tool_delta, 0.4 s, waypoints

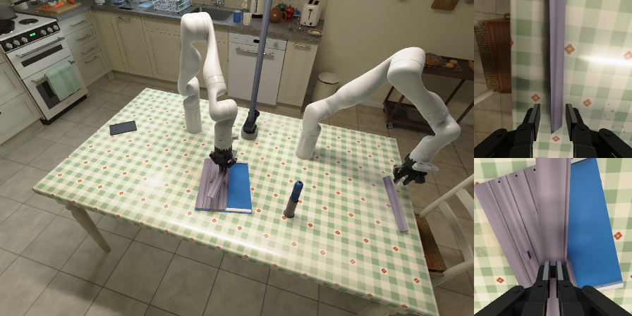R -31 827 757, 0 100 0, 94 0 -33, 7. L 793 843 720, 0 100 0, -98 0 19, 34. Camera 1705, 3 71 70, 100 -4 0

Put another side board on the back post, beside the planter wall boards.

R510545537500500469493 L500500500
